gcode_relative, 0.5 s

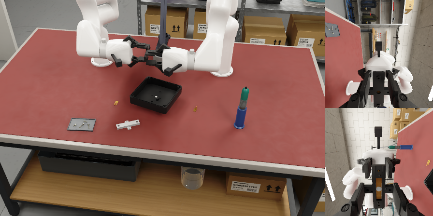R 419 -22 1059, 0 100 0, 0 0 -100, 57. L 456 24 1059, 0 -100 0, 0 0 100, 38. Camera 1718 254 1869, -76 -11 -64, -15 99 0

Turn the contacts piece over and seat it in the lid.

T1 G91 G1 X0.1 Y-0.4 Z0.2 A0.0 B0.0 C0.0 S47.8
T2 G91 G1 X-0.9 Y40.7 Z-0.2
